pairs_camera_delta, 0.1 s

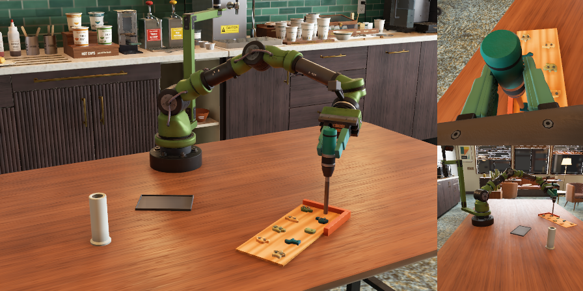R 264 10 1334, -39 72 -57, -89 -13 44, 32. Camera 605, 0 -95 -30

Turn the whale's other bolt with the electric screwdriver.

position x=-1 y=+0 z=+0 rotation rx=-0.1 ry=+0.0 rz=+0.0 grip=-32
